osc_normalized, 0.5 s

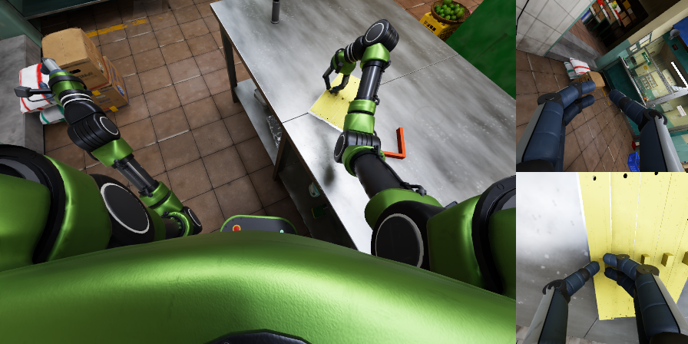R 720 -275 789, 0 0 -100, -54 -84 0, 5, tips 0 -12 145, 12 10 146, -12 10 146. L 467 597 1011, 48 86 -17, 63 -20 75, 19, tips 0 19 145, 12 -18 147, -12 -18 147. Base. Camera 89 3 1378, 36 2 -93, 6 -100 0

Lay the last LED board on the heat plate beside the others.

[-0.001, 0.002, -0.020, 0.000, 0.000, 0.000, 0.98, 0.000, 0.000, 0.000, 0.000, 0.000, 0.000, 0.000, 0.000, 0.000, 0.000, 0.000, 0.000, 0.000, 0.000, 0.000, 0.69, 0.000, 0.000, 0.000, 0.000, 0.000, 0.000, 0.000, 0.000, 0.000, 0.000, 0.000, 0.000]
